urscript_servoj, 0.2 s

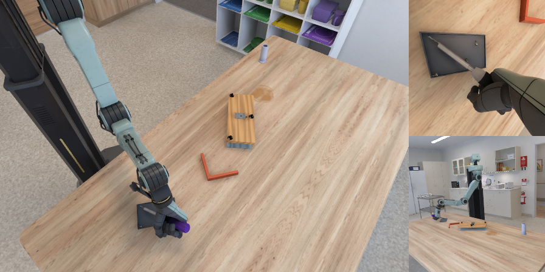R joints 76 32 71 -3 -77 -111, 191 -692 42, -45 -66 -60, 70 15 -70, 0, tips 44 76 123, 27 49 77, 7 48 77, -13 45 71. Torso joints 603. Base. Camera 229 -986 945, 21 59 -78, 94 -34 0
servoj([1.3326, 0.5567, 1.2441, -0.0545, -1.3394, -1.9294])
rq_move(255)
set_thumb([0.044, 0.076, 0.123])
set_index([0.027, 0.049, 0.077])
set_middle([0.007, 0.048, 0.077])
set_ring([-0.013, 0.045, 0.071])
set_torso([0.603])
set_base([0.000, 0.000, 0.0000])

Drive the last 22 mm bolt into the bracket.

servoj([1.3282, 0.5533, 1.2490, -0.0364, -1.3472, -1.9592])
set_thumb([0.044, 0.077, 0.123])
set_index([0.028, 0.057, 0.070])
set_middle([0.007, 0.054, 0.072])
set_ring([-0.013, 0.046, 0.068])
